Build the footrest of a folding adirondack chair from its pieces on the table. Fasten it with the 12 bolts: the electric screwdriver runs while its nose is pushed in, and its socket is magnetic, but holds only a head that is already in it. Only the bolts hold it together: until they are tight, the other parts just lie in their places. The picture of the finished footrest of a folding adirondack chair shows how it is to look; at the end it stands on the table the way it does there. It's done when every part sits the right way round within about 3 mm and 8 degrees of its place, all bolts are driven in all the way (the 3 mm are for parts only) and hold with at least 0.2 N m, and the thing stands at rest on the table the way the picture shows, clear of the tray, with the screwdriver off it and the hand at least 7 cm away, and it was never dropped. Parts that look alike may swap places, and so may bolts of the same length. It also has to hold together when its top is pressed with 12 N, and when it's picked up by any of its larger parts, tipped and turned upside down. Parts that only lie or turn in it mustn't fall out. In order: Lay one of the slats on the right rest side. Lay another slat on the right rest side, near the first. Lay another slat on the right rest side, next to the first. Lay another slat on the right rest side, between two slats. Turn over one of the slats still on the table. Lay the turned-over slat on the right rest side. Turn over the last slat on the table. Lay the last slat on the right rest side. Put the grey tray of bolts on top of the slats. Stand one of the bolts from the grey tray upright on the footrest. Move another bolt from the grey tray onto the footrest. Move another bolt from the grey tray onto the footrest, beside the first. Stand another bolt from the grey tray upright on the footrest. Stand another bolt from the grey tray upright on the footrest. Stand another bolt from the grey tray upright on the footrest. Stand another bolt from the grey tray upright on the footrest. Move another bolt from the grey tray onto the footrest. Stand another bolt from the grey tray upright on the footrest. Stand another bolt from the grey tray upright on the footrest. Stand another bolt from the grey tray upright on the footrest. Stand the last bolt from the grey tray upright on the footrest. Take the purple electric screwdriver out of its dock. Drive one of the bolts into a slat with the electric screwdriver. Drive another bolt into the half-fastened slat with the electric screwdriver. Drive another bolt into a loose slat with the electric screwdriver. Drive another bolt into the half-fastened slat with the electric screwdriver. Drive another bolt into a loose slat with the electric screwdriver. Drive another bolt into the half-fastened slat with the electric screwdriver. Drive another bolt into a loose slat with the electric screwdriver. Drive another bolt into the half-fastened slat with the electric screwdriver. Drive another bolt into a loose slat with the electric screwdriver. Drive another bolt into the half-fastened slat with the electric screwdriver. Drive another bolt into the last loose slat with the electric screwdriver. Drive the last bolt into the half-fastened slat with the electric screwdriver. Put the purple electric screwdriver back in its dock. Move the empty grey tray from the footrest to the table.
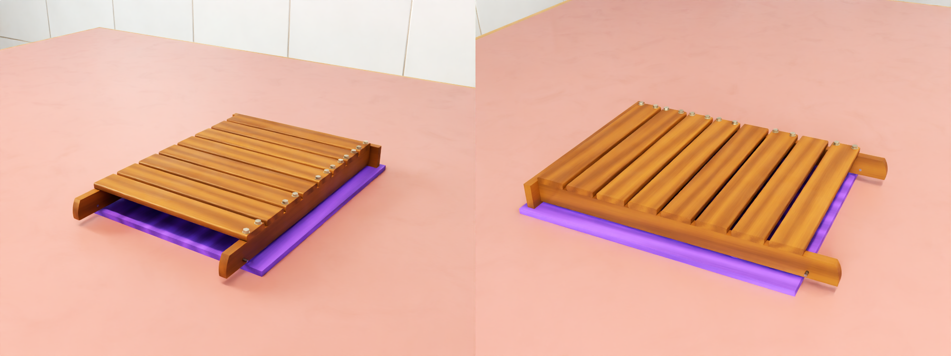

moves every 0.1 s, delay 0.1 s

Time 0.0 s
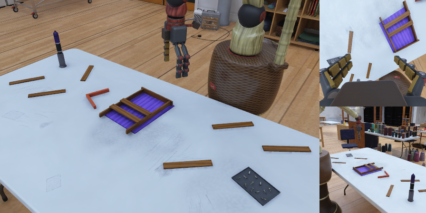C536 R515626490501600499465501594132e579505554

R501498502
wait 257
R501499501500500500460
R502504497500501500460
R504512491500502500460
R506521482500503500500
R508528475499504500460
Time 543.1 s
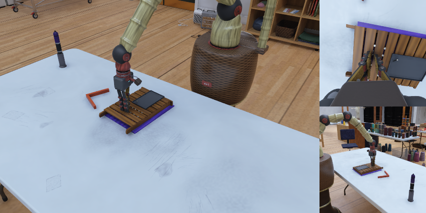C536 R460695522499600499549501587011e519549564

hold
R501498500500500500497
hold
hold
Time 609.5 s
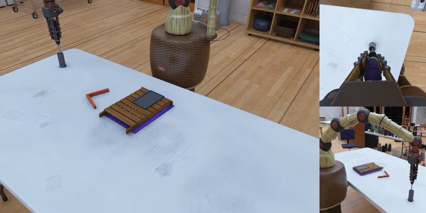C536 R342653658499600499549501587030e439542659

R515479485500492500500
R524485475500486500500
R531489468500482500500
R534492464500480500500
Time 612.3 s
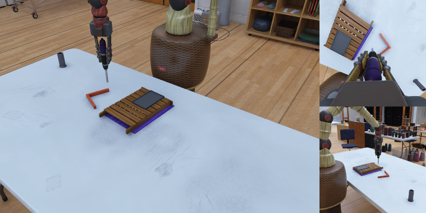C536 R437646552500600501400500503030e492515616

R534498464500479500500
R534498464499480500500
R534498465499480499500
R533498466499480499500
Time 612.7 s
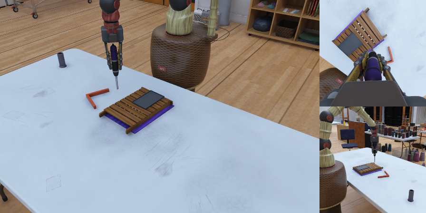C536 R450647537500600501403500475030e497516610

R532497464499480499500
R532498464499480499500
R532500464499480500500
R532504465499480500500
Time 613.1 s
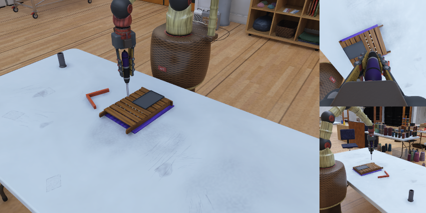C536 R466647518500600501417500444030e503520599

R530510468499481499500
R526516473499484499500
R517521484499490500500
R507521493499495500500
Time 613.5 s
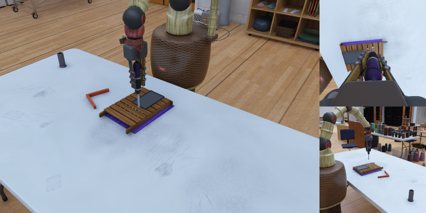C536 R477655506499600502432501426030e506527590

R501516500
R499509502
R499503503
hold
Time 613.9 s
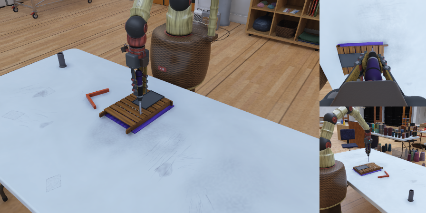C536 R477661505500600501434500425030e505530587

hold
hold
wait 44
R498498503
R494500507
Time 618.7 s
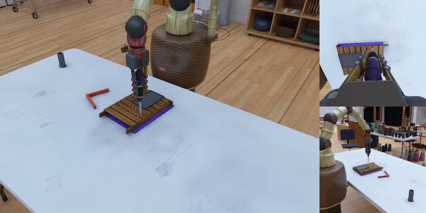C536 R477661505500600501434500425030e505530587

R491503510500499500500
R492505508
R495504505
hold
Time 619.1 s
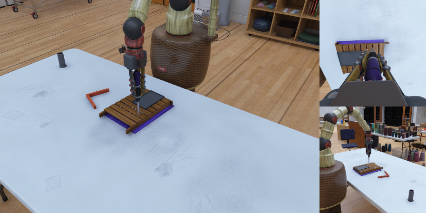C536 R474663508500600501434501425030e503530588

hold
hold
hold
hold
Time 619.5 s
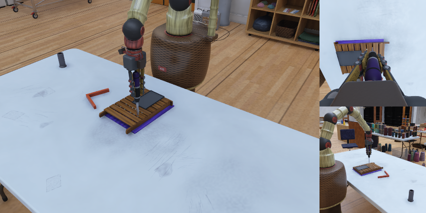C536 R474664508500600501434500425030e504530588

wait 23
R500498501
R500499501
R500500501
R500500502
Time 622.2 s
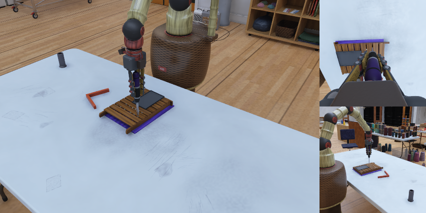C536 R474664508500600501434501425030e503530588

R500500502
R500500502
R500501502
R500502502
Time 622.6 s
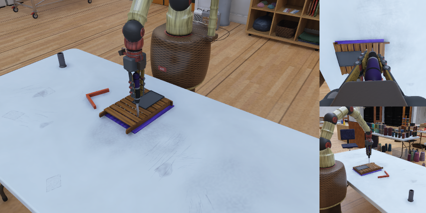C536 R474665508500600501434501425030e503531587

R499502502
R499502502
R500503502
hold
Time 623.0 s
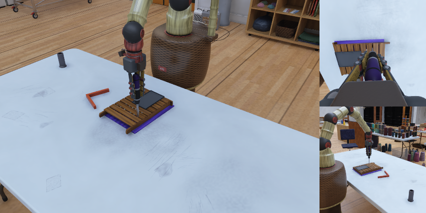C536 R474667508500600501434501425030e503532587

hold
hold
hold
hold
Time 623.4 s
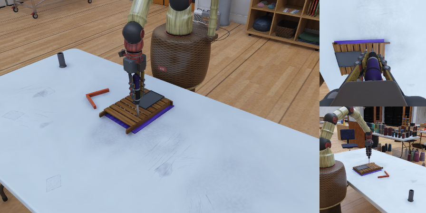C536 R474667508500600501434501425030e503532586

R500501502
hold
hold
hold
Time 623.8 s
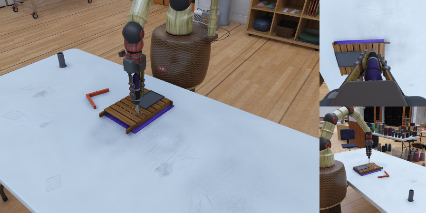C536 R474667508500600501434501425030e503532586

hold
R500500502
R499496502
R499491501
R499484501
R501479502
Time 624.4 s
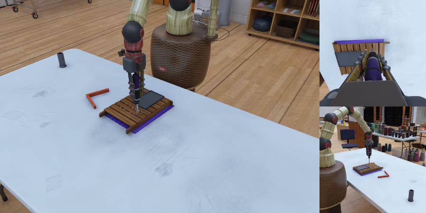C536 R473664508500600501434501425030e503531588

R505479503
R510484503
R517491503
R521498505
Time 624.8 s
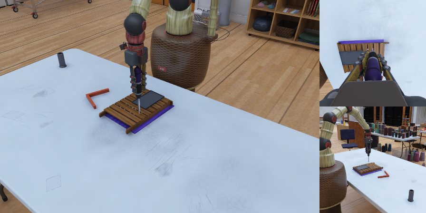C536 R478658509499600501434500425030e506527590

R517503504
R509503502
R503504502
R501503501
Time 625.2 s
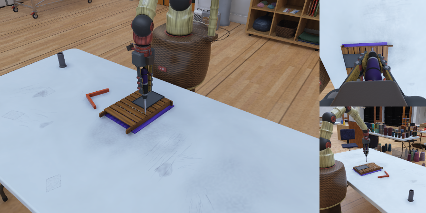C536 R483661510499600501434500425030e508527590

R500500501
hold
R500497502
hold
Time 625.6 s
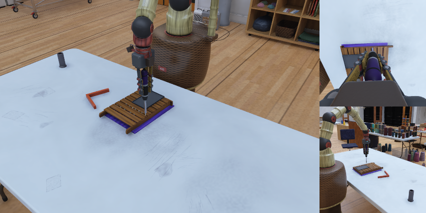C536 R483662509500600501434500425030e508527590

hold
hold
hold
hold
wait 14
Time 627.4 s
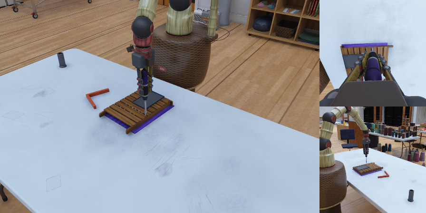C536 R483662509500600501434500425030e508527590

hold
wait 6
R500498502
hold
R500499501
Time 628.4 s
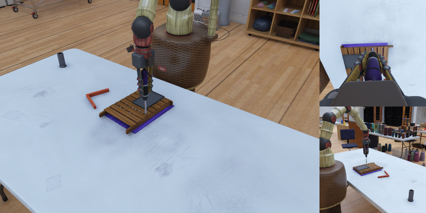C536 R483662510500600501434501425030e508527590

R500499501
R500500502
hold
R500499502
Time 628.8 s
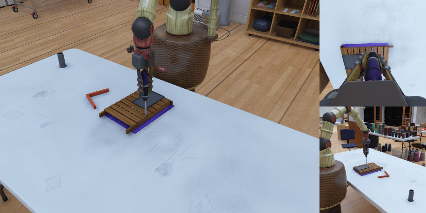C536 R483663510500600501434501425030e508528589

R500499502
hold
hold
hold
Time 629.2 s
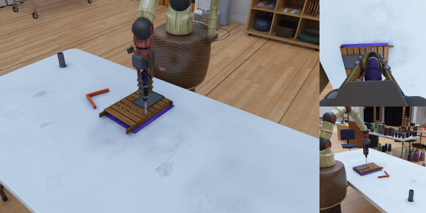C536 R483663510500600501434500425030e508528589

hold
hold
hold
hold
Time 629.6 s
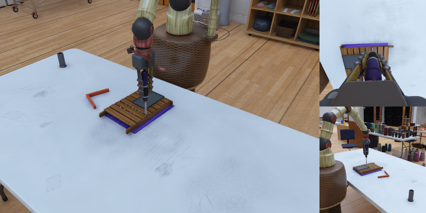C536 R483663510500600501434500425030e508528589

hold
R500500502
R500503502
R500505501
R500504501
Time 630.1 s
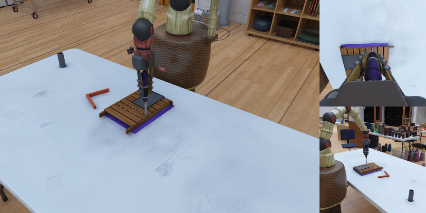C536 R483665510500600501434500425030e508529588

R500504502
R500505502
R500503502
hold
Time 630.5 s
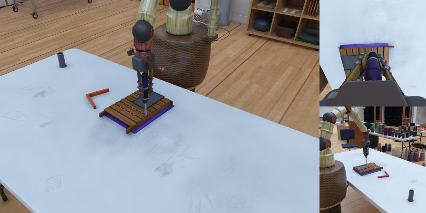C536 R483666510499600501434500425030e508530588

R500503502
R500504502
hold
hold
